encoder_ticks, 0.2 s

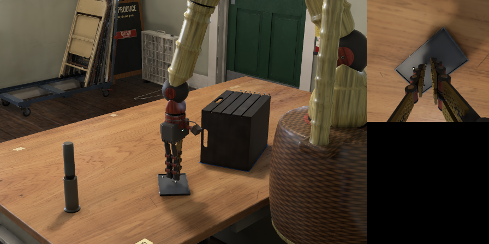R joints -24 26 47 90 0 16 11, 474 202 45, 0 0 -100, -23 97 0, 12. Torso joints 311. Base. Camera -644 1264 778, 67 -66 -34, -70 -72 1
1770,2343,2584,3075,2048,2234,2178,12,311,0,0,2048

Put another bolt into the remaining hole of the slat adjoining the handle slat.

1776,2346,2580,3071,2048,2239,2332,12,311,0,0,2048
